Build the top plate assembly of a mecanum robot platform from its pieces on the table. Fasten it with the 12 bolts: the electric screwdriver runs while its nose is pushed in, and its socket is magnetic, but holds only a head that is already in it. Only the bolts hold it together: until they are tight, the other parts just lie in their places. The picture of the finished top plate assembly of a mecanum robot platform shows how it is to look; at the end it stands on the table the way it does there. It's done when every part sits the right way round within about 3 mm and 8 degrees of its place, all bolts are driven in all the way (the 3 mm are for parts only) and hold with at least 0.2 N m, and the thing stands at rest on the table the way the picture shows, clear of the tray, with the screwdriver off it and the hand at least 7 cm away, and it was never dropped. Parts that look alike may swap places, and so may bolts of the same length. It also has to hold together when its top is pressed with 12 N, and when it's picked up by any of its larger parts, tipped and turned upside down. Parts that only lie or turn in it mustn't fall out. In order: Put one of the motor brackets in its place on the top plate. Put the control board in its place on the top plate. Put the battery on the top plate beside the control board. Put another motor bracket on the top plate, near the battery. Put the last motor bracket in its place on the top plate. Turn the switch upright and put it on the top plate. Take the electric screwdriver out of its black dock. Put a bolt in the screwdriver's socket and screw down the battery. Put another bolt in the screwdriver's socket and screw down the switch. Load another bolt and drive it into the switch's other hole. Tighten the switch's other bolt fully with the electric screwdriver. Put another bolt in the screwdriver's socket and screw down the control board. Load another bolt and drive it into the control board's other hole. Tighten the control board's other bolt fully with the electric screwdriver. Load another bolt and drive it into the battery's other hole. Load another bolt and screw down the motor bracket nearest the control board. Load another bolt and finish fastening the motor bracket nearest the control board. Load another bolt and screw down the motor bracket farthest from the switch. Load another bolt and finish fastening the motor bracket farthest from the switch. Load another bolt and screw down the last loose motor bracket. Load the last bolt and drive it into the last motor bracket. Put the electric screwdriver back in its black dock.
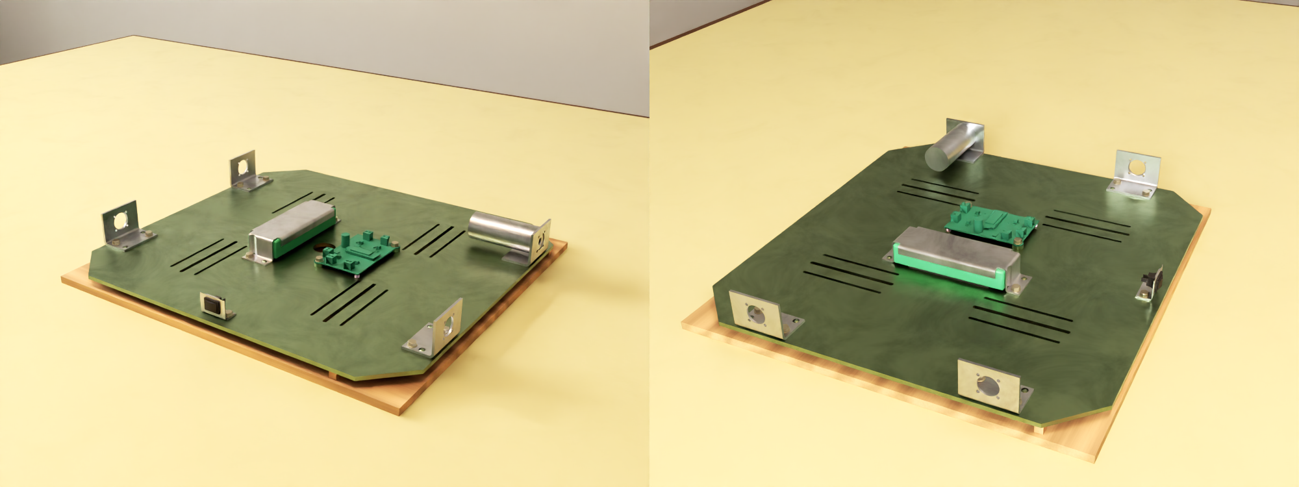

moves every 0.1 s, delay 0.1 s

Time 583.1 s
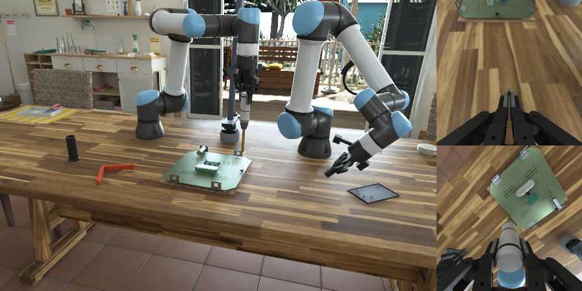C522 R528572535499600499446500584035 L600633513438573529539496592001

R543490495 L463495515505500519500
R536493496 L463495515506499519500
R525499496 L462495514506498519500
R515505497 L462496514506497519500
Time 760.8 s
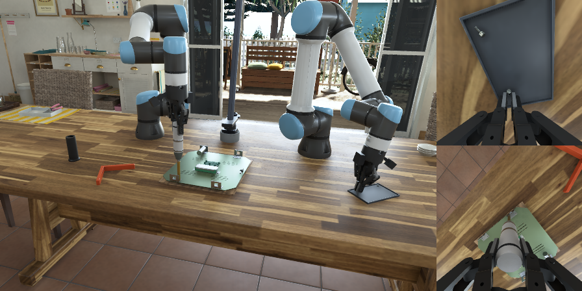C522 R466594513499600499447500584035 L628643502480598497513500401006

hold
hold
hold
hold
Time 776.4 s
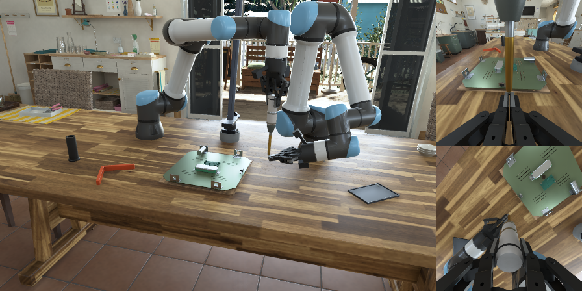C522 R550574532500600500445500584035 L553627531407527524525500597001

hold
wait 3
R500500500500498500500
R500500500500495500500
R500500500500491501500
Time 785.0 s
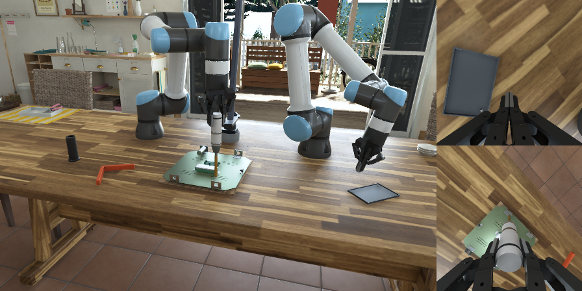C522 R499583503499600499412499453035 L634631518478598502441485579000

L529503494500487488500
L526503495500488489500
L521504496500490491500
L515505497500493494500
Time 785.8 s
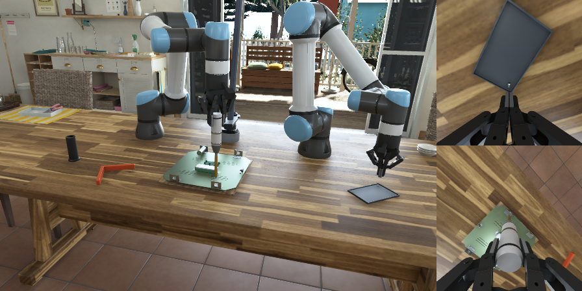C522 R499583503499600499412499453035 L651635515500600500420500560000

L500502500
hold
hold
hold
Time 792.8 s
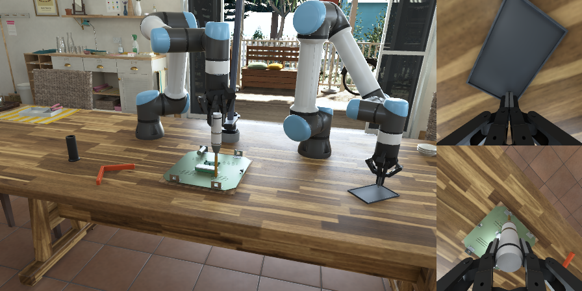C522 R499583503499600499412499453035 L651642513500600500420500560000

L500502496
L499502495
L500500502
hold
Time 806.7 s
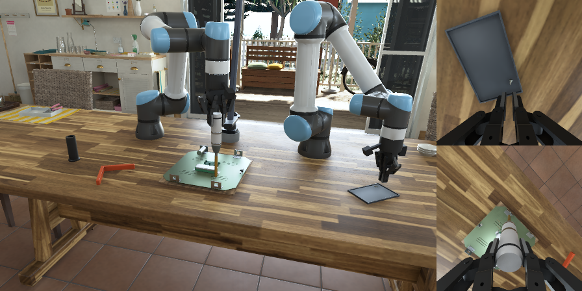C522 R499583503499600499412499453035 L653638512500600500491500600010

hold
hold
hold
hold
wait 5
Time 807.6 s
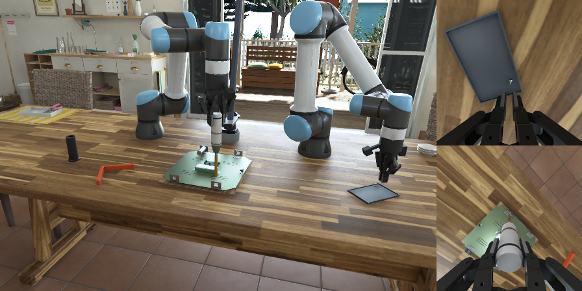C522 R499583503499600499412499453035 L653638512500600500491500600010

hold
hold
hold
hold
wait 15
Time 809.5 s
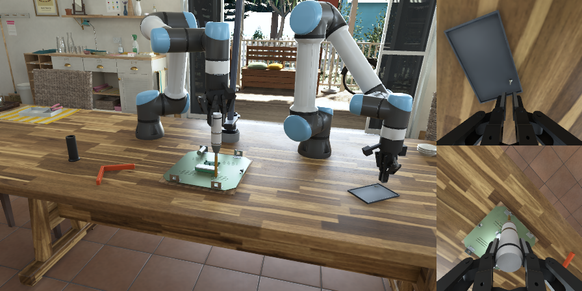C522 R499583503499600499412499453035 L653638512500600500491500600010

L500500500500500500503
R498502503 L499502500500501497500
R496507508 L497504500500502493497
R496509507 L496506501501503490500
R498509504 L495507501501504488500
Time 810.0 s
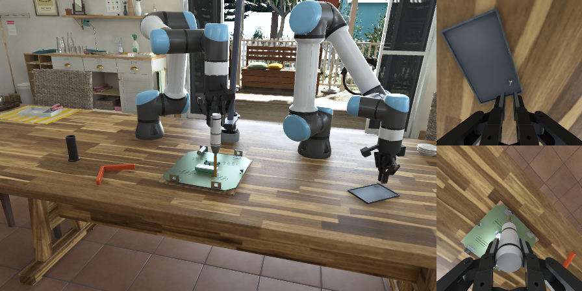C522 R499585505499600499412499453035 L652638512505600500493501600009

R499507501 L495507501500503489500
R499504500 L497505500500502493500
R499503500 L498505500500501496500
R500503500 L499504500
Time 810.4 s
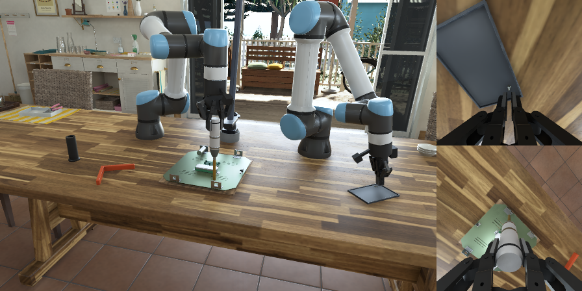C522 R498588506499600499412499453035 L650641512520598500498500600006

R500503500 L499505501
R500502500 L499505500
R500501500 L499504500
R500501501
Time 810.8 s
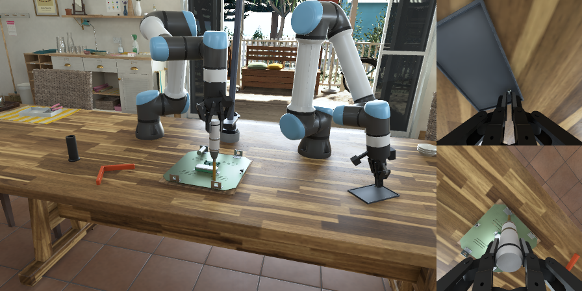C522 R498590506499600499412499453035 L650643512521598500498500600006

R500501500
R500501500
R500502500
R500502500
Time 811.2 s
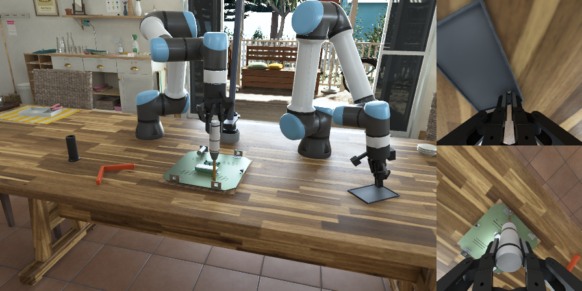C522 R498591506499600499412499453035 L650643512521598500498501600006

hold
hold
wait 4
R500500500
hold
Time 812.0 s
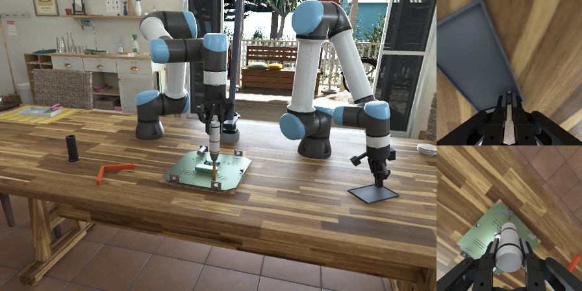C522 R498591506499600499412499453035 L650643512521598500498501600006

R500500500
hold
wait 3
R500500500
R500502500
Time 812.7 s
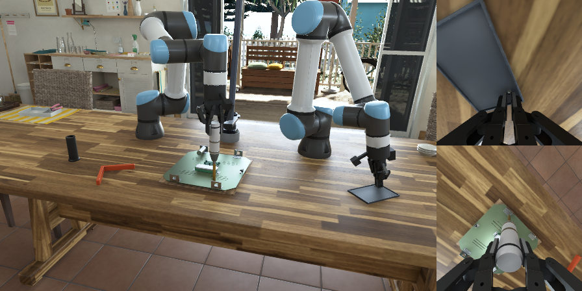C522 R498592506499600499412499453035 L650643512521598500498501600006

R500505500
R499506501
R499507501
hold
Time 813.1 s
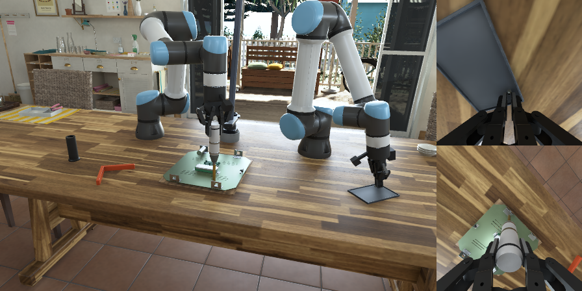C522 R498593506499600499412499453035 L650643512521598500498501600006

R500504501
R500505501
hold
R499506501
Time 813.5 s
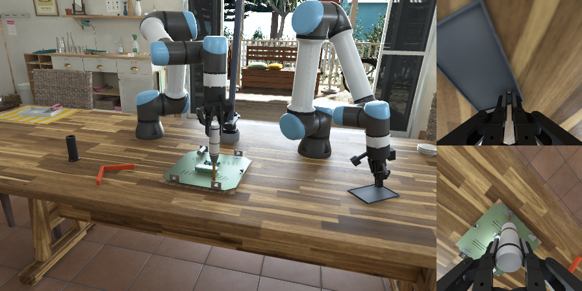C522 R498593506499600499412499453035 L650643512521598500498501600006

hold
hold
R499506500
hold
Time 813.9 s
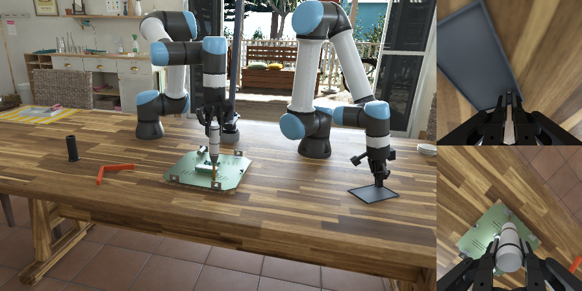C522 R497594506499600499412499453035 L650643512521598500498501600006

R500506500
hold
hold
hold
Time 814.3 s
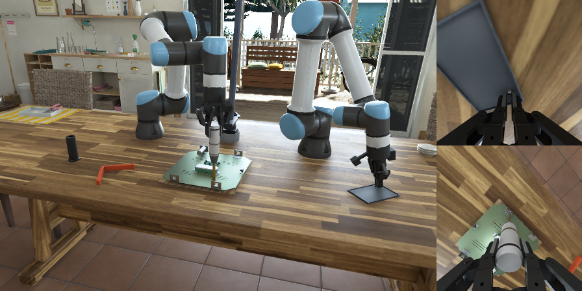C522 R498594506499600499412499453035 L650643512521598500498501600006

hold
R500506501
hold
hold
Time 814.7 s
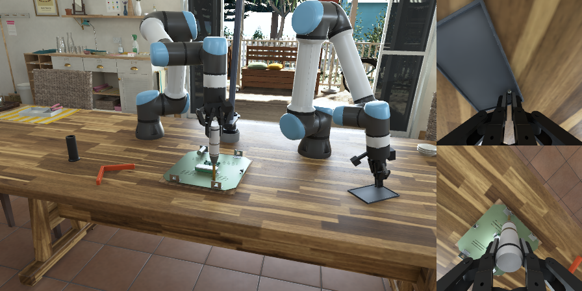C522 R498594506499600499412499453035 L650643512521598500498501600006

hold
hold
R499506501
hold
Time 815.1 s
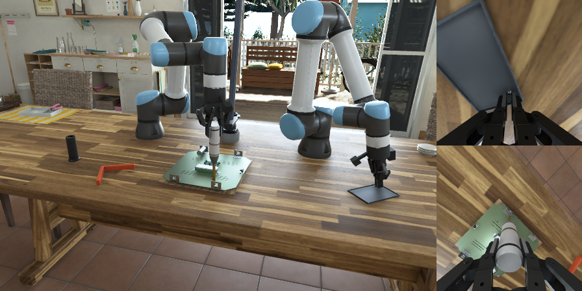C522 R498594506499600499412499453035 L650643512521598500498501600006

hold
R500506500
hold
hold
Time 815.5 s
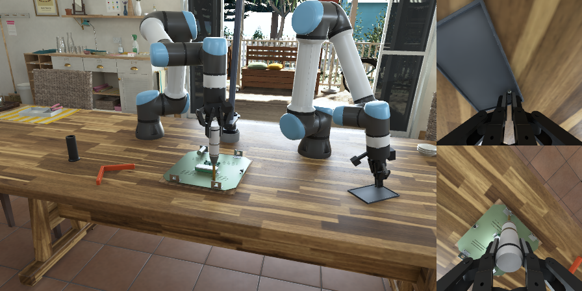C522 R498594506499600499412499453035 L650643512521598500498501600006

hold
R500506501
hold
hold
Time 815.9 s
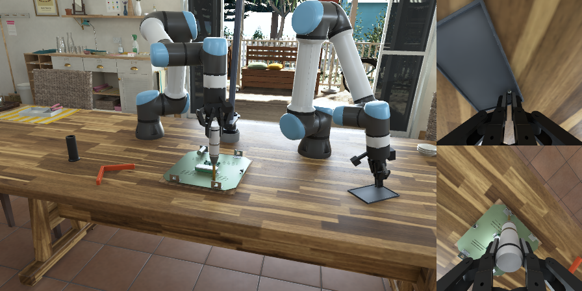C522 R498594506499600499412499452035 L650643512521598500498501600006

hold
hold
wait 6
L500501500500500500495
R500505500
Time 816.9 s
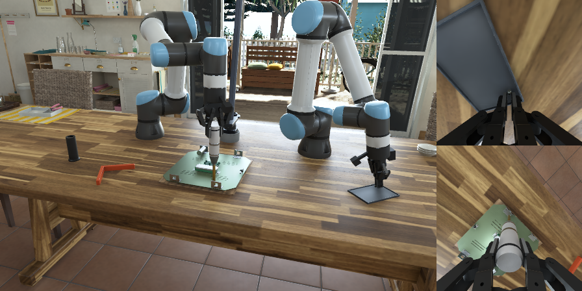C522 R498594506499600499412499453035 L650643512521598500498501600006

R500503500
R500502500
R500501501
R500500500
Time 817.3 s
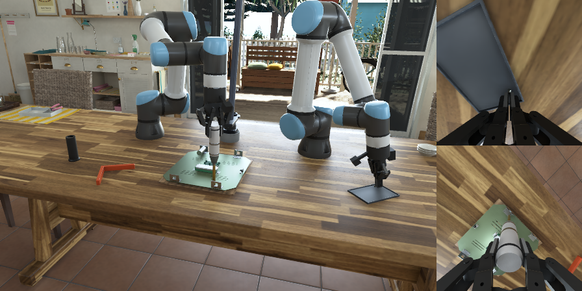C522 R498594506499600499412499453035 L650643512521598500498500600001

R500500500 L500500500
L500497500
L500495500
L500494500
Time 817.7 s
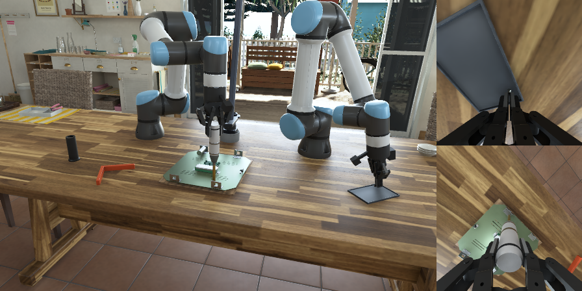C522 R498593506499600499412499453035 L650642512521598500498501600001

L500496500
hold
hold
hold
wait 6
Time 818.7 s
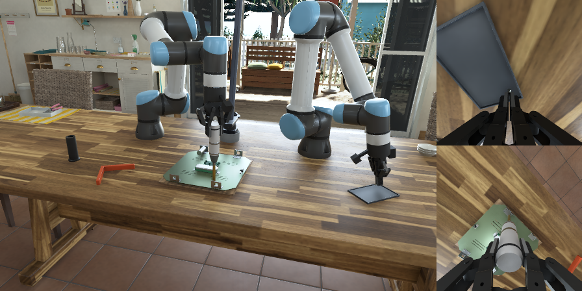C522 R498593506499600499412499453035 L650641512521598500498501600001

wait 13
R500501500 L500497500500501501500
R500498500 L497488500501501501500
R500493501 L492483501501502503500
R500484501 L481487503503505509500
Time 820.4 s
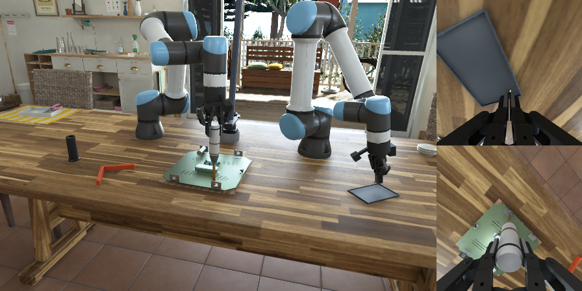C522 R498593506499600499412499453035 L649638512520598500499500600001

R505475502 L472493505504507514500
R517474508 L468496506505508516500
R530476515 L467497506505508517500
R538478519 L465497507504508518500
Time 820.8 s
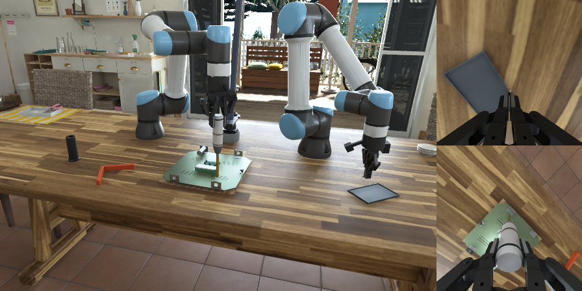C522 R503584508499600500412499453035 L637635515501600505510495599001

R540483520 L464497508504507518500
R540486521 L464497508504507518500
R540486521500501499500 L464497508504506518500
R541485521 L464497508504506518500
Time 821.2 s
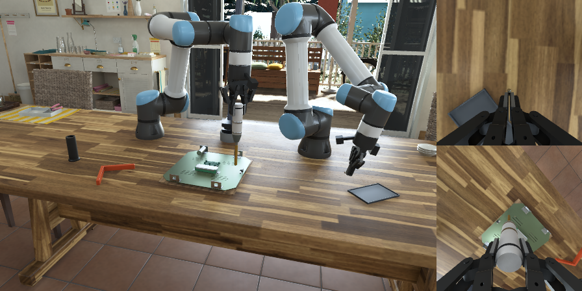C522 R520577517499600499412499453035 L622634518477597511522494597001

R543485521 L463497508504505518500
R542485520 L463497508504504519500
R539484520 L462497508504504519500
R536486518 L461497508504503519500
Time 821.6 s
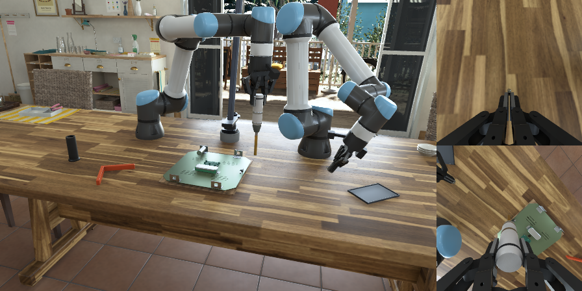C522 R538571527499600499411499454035 L606632521454587519530495595001

R532491515500501500500 L459496508505502519500
R521501510 L459496508505501519500
R509507505 L460497508504501519500
R503508501 L459497508504499519500
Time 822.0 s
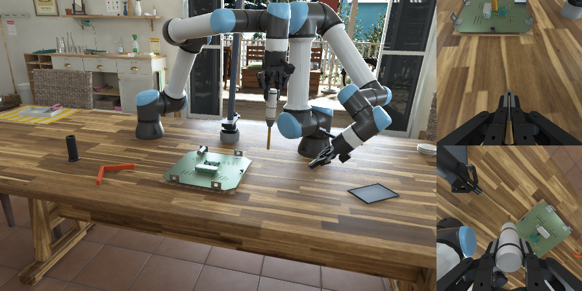C522 R549569533499600499411499454035 L588631525434571526534498594001

R500505500 L458497508505498519500
R499503501 L457496509505497519500
R500502501 L457496509505497518500
L459496508505496517500
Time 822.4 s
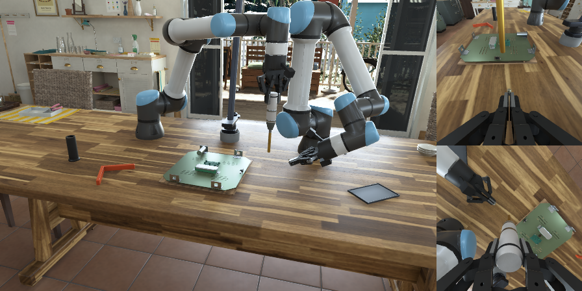C522 R549572533499600499411499454035 L570629528417549528532500595001

L465496507504495514500
L473497506503495511500
L481497504503496508500
L489498502502498505500
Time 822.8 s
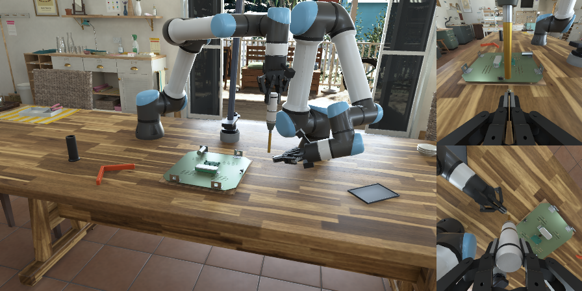C522 R550572533499600499411499454035 L556628531409531526527501596001

L492499502501499503500
L495499501
L497499501500499501500
hold
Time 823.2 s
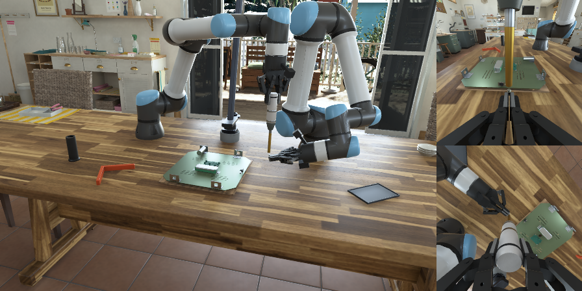C522 R550572533499600499411499454035 L553627531407527524525500597001

L500500500
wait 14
R499500500
R498503501
R498504501
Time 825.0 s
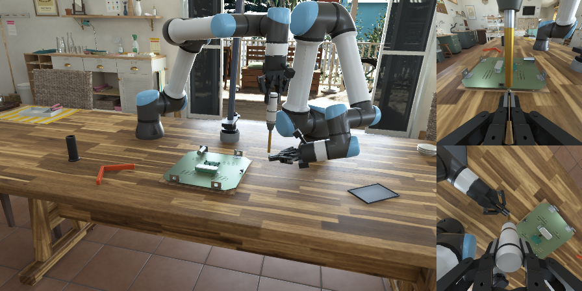C522 R549572533499600499411499454035 L553627531407527524525500597001

R499504501
hold
R500500500
R501501500
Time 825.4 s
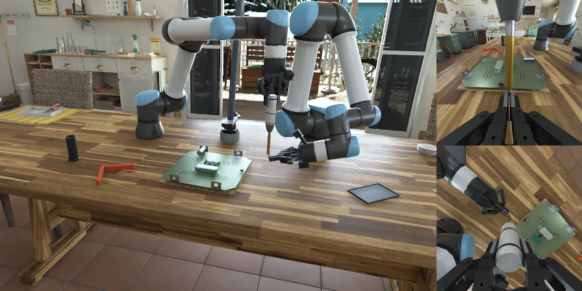C522 R549574533499600499411499454035 L553627531407527524525500597001

hold
R502502499 L500499500
hold
R502501499
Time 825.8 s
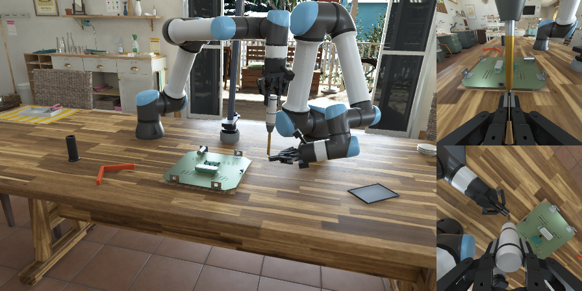C522 R549574533499600499411499454035 L553627531407528524525500597001

R502501499
R502502500
hold
R501501500
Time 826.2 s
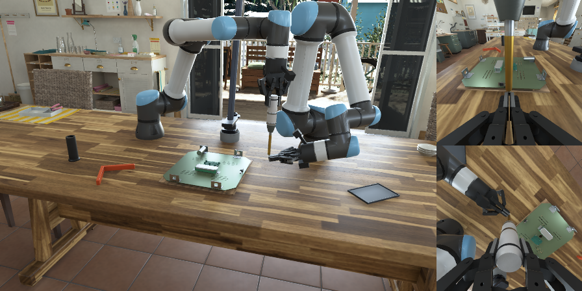C522 R550574533499600499411499454035 L553627531407527524525500597001

hold
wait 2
R500501500
R500501500500501499500
R500500500500505499500
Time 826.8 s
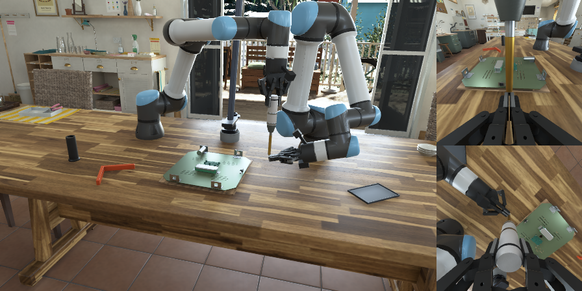C522 R550574533499600499411499454035 L553627531407528524525500597001

R500499500500510500500
R501500500500514500500
R501500500500517500500
R500500500500518499500
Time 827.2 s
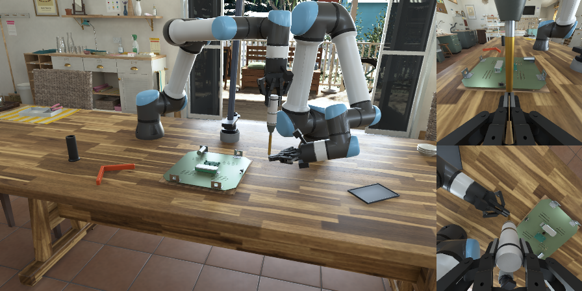C522 R550574533499600499406499467035 L553627531407527524525500597001

R500500500500519499500
R500500500500519500500
R500500500500519500500
R500500500500519500500
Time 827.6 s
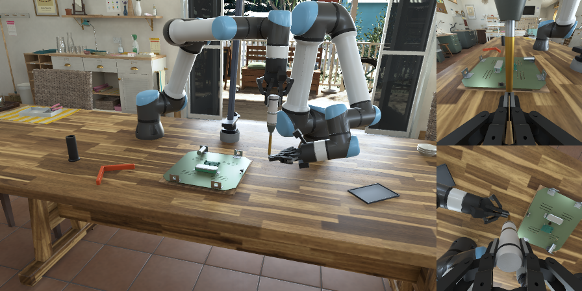C522 R550574533499600499400499494035 L553627531407527524525500597001

R500500500500518500500
R500500500500518500500
R500500500500519500500
R501500500500519500500
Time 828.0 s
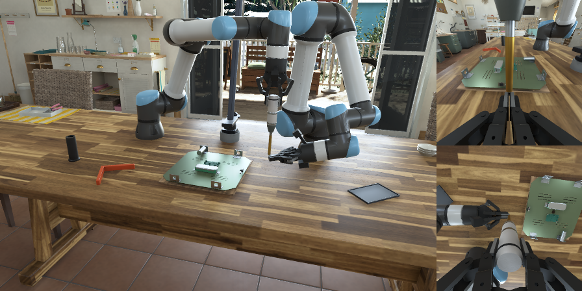C522 R550574533499600500403499522035 L553627531407527524525500597001

R501500500500518500500
R501500500500518500500
R500500500500519499500
R500499500500519499500 L500499500500500498500
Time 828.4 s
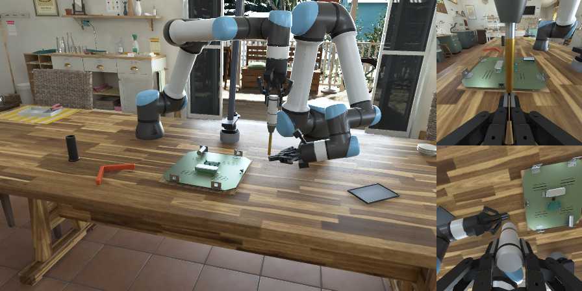C522 R551574533499600500413499548035 L553627531407527524525500597001

R500499501500518500500 L500499500499500496500
R500499501500519500500 L500499499498500494500
R500500500500518500500 L501499499498500494500
R500500500500515500500 L501499500498500493500
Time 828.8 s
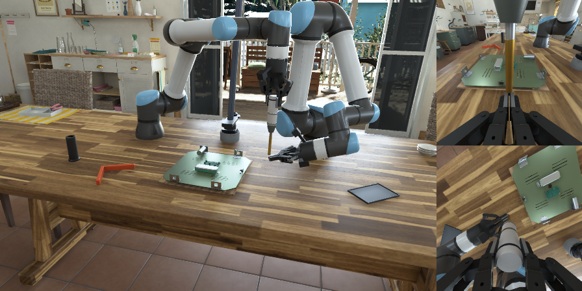C522 R551574533499600499432500574035 L553627531409534524525500597001

R500500500500512500500 L501499500499500493500
R499499500500509500500 L501498500499500495500
R499500500500506500500 L501499499499500496500
hold
